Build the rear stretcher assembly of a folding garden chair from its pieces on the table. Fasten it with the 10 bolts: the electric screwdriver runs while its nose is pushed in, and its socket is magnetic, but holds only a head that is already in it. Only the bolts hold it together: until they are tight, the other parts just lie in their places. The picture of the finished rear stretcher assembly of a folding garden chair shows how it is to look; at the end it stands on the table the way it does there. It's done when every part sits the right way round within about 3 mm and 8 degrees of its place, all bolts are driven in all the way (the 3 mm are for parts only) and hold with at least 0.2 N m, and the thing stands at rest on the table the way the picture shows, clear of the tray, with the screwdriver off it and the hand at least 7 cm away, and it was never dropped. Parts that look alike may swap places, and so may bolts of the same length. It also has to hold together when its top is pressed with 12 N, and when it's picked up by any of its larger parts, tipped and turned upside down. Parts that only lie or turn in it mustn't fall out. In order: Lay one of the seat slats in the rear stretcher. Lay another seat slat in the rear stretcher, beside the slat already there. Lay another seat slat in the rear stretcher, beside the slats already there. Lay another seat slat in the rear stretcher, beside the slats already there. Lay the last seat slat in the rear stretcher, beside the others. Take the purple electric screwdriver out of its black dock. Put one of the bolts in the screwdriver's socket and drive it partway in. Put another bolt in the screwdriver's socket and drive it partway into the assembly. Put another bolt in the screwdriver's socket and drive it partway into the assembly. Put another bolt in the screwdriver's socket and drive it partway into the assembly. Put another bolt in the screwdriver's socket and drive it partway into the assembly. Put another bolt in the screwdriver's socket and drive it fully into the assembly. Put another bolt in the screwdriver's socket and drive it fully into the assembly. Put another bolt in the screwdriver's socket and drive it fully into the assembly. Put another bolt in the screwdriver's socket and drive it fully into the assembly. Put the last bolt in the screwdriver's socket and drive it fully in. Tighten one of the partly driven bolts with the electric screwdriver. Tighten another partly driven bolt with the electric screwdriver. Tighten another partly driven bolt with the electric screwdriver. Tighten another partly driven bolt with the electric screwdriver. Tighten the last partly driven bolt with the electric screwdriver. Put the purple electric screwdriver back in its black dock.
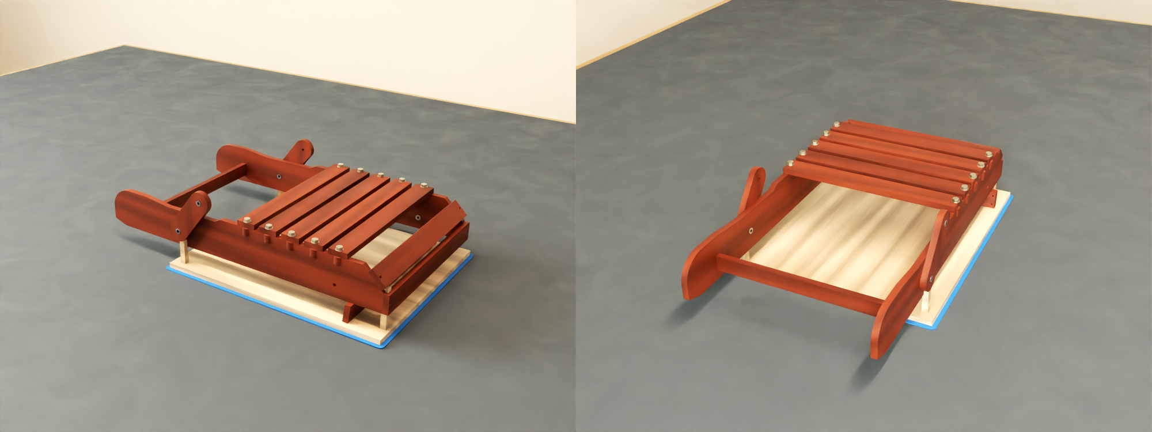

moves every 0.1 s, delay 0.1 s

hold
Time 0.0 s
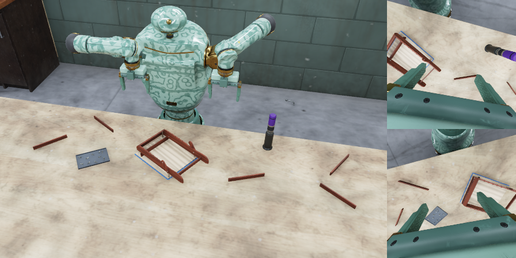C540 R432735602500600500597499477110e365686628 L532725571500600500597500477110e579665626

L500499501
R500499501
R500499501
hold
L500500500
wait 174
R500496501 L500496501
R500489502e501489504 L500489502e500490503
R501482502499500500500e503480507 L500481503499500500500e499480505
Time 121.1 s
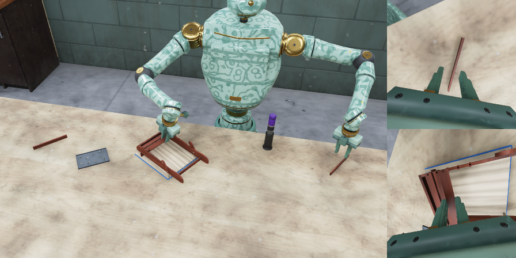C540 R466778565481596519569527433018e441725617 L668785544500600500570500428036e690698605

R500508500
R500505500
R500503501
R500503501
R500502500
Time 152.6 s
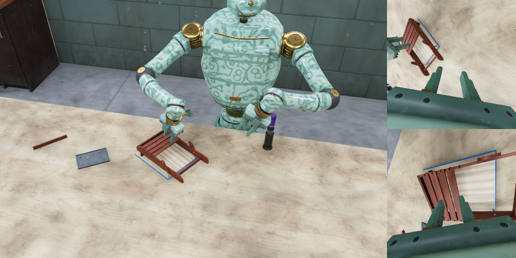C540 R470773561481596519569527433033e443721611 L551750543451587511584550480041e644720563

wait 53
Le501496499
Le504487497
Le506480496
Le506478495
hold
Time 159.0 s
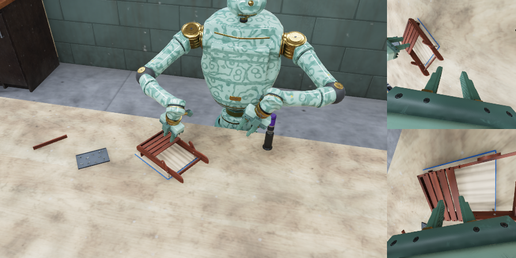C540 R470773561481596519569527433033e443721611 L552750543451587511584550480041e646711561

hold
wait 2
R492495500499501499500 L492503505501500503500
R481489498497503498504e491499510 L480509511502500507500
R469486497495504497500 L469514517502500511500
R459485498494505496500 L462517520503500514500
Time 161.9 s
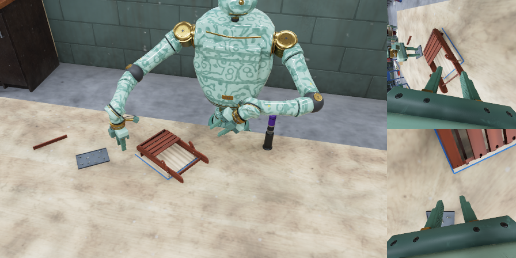C540 R413785559500600500556500417037e426728630 L521759556431571516569570483041e629727567

B500454500
B501449501
B501446501
B500444500
B500442500
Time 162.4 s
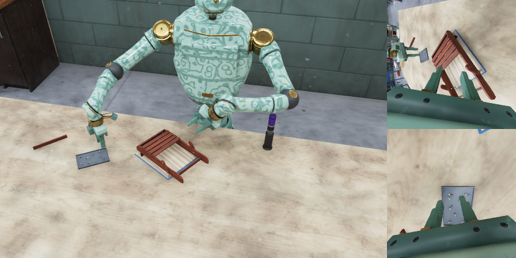C540 R387786565500600500556500417037e401728635 L494759562431571516569570484041e604727572

B500441501
B500442501
B500443501
R501499500 B500445500
B500447500
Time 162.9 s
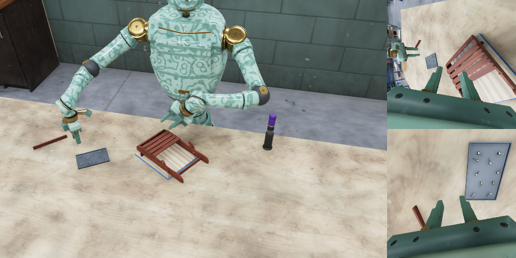C540 R356785572500600500556500417037e370728642 L464759569431571515569570484041e574727580

B500451501
B501456501
B501461500
B500467500
B500473500
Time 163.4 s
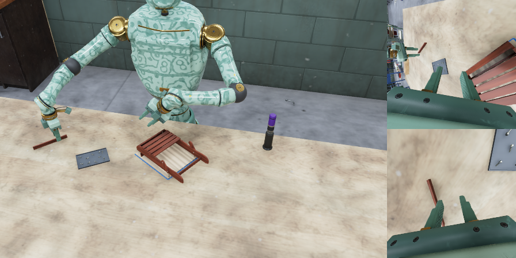C540 R332786577500600500556500417037e345728647 L440759574431571515569570484041e549727585

L501499501500500501500 B500480500
L501500500 B500487500
B500494500
hold
hold
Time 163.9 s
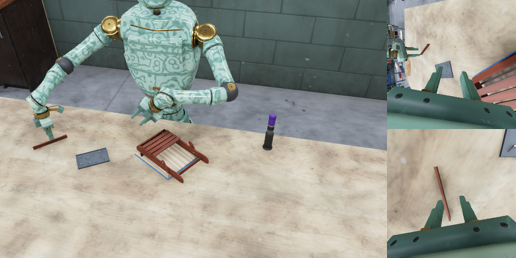C540 R325786579500600500556500417037e336728649 L432759576431571515569571484041e539727588

hold
hold
hold
hold
hold
hold
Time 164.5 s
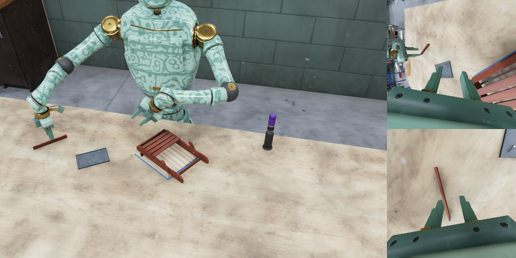C540 R325785579500600500556500417037e336728649 L432759576431571515569571484041e540727588

hold
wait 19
R497502501
R489507502500501500500
R482513502
R478516502500502500500
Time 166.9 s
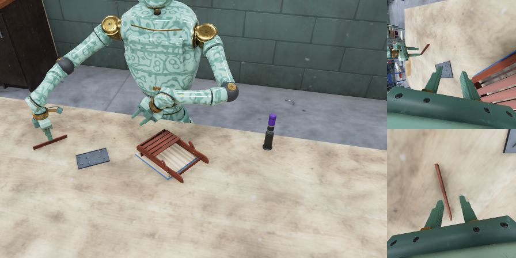C540 R322788579500600500555500417037e336728649 L432759576431571515569571484041e540727588

R480517502
R488517501499501501500
R495517500
R498514501
R500509501
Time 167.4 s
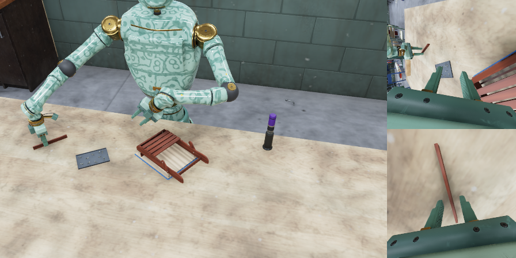C540 R315797580500600500554500416037e339730646 L432759576431571515569571484041e540727588

R500504500
hold
hold
R500499501500500500464
hold
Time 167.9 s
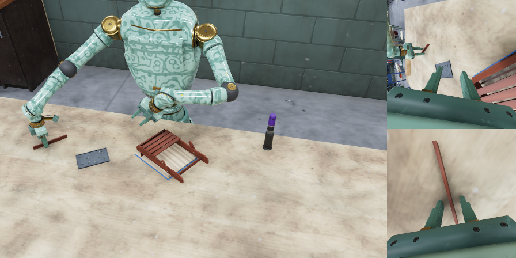C540 R315799580500600500554500416037e340731645 L432759576431571515569571484041e540727588

hold
hold
hold
hold
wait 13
R500497500
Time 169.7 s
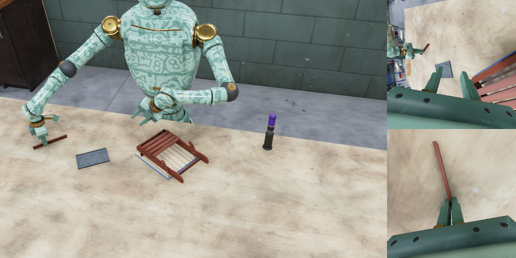C540 R315799580500600500554500416005e340731646 L432759576431571515569571484041e540727588

R500486500
R503474500
R511469500499498498500
R521470499499496495500
R536478498499493492500
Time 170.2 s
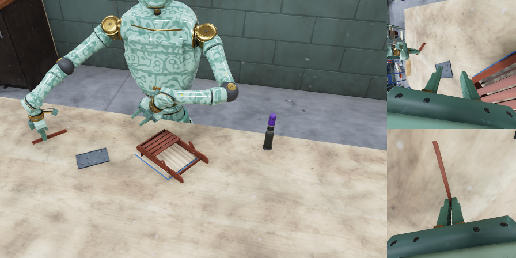C540 R318788579501600498556498417005e337728648 L432759576431571515569571484041e540727588

R547487497498490490500
R552491496497489489500
R553491495496490489500
R552491496496490489500
R552491496496490489500
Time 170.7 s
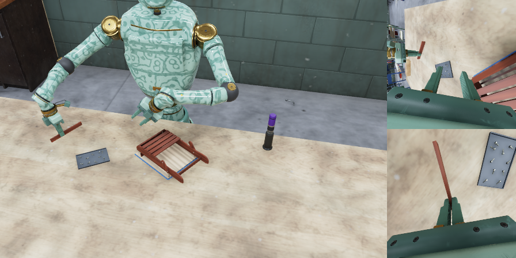C540 R343781577519598494568483428005e336730651 L432759576431571515569571484041e540727588

R552491496495490489500
R552491496494490490500
R551490496494490490500
R551489496494490490500
R552489496494490490500e513513494
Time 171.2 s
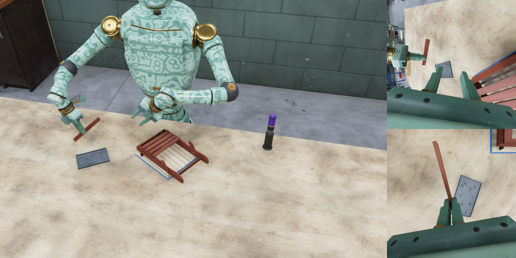C540 R371776575538592490575463445005e339733651 L432759576431571515569571484041e540727588

R552490496493490490500
R551490496493491490500
R551490497492492491500
R551491497492492491500e520517494
R550492497492491491500
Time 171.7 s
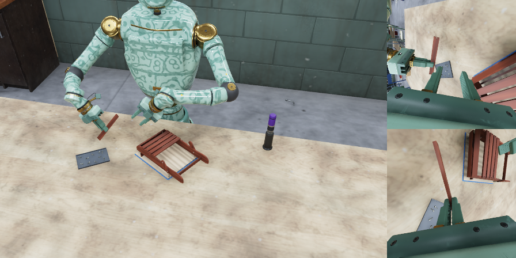C540 R399771572555582486575444464005e346740647 L432759576431571515569571484041e540727588

R549492496491492491500
R545491496492493492500
R535492497494495494500
R523494499495497495500
R511497500
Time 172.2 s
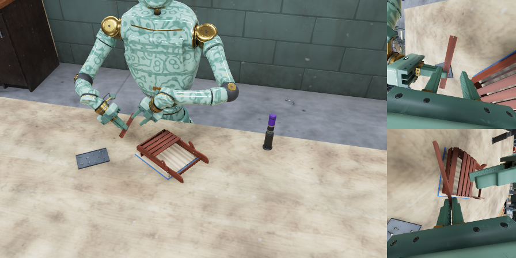C540 R422767570568572484570430482005e357747643 L432759576431571515569571484041e540727588

hold
hold
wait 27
L499500501500500500496
L495504503
L489509505500500500495
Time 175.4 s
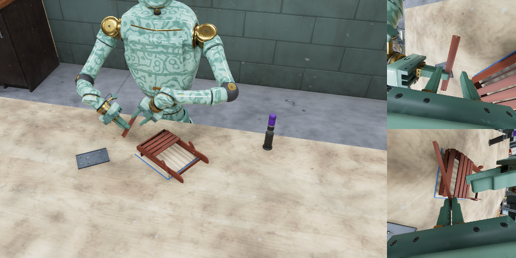C540 R423767570569571483569429483005e359748643 L432759576431571515569571484038e539727588

L486511505
L486510505
L489509506
L492507505
L494504503
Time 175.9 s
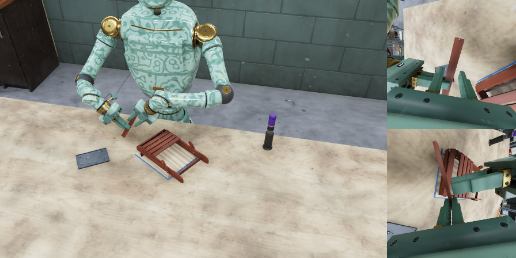C540 R423767570569571483569429483005e359748643 L426765579431571516569571484033e534731588

L497501501499500500503
L498501500
L498501501500500500495
hold
hold
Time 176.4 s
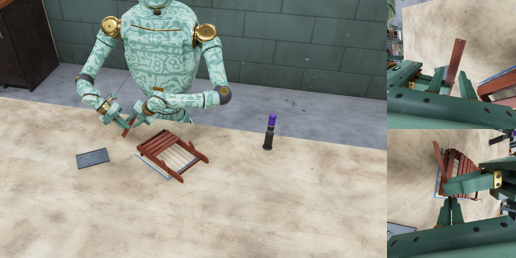C540 R423767570569571483569429483005e359748643 L424766579431571515569571483034e532732588

L500499500500500500482
hold
hold
hold
R501500501
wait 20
R501500501500500500531
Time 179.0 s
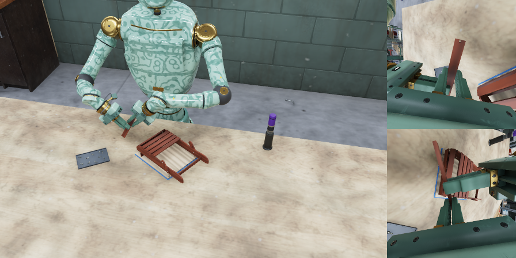C540 R423767570569571483568429483005e359748643 L423766579431571515569570484018e532732588

hold
hold
hold
R497497501
R491491502e495497501
R484485504500500501500 L504500500
